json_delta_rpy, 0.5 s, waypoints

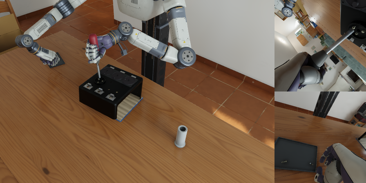R 561 -261 787, -4 -18 -98, -81 58 -7, 4, tips 17 33 107, 18 60 108, 7 43 74, -10 40 66, -21 39 60. L 592 203 1046, 86 50 -6, -48 85 20, 0, tips 36 -65 102, 19 -35 73, 5 -32 72, -9 -28 68, -21 -28 68. Base. Camera 1078 919 1611, -55 -50 -66, -67 74 0

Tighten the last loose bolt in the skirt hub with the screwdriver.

{"right": {"position": {"x": -0.4, "y": -0.2, "z": -0.3}, "rotation": {"roll": 0.0, "pitch": 0.0, "yaw": 0.2}, "index": {"index_x": -0.3, "index_y": -0.2, "index_z": -0.1}, "middle": {"middle_x": 0.0, "middle_y": 0.1, "middle_z": 0.2}, "ring": {"ring_x": 0.0, "ring_y": -0.6, "ring_z": -0.2}, "little": {"little_x": 0.2, "little_y": 0.0, "little_z": 0.0}}, "left": {"position": {"x": 3.8, "y": -2.7, "z": -5.8}, "rotation": {"roll": 0.1, "pitch": 0.3, "yaw": -0.7}, "thumb": {"thumb_x": -2.5, "thumb_y": -8.5, "thumb_z": -4.9}, "index": {"index_x": 1.6, "index_y": -7.1, "index_z": -20.4}, "middle": {"middle_x": 0.2, "middle_y": -13.7, "middle_z": -13.2}, "ring": {"ring_x": -2.0, "ring_y": -15.9, "ring_z": -14.2}, "little": {"little_x": -1.2, "little_y": -12.1, "little_z": -22.9}}, "base": {"forward": 0.0, "left": 0.2, "turn_left": 0.0}}
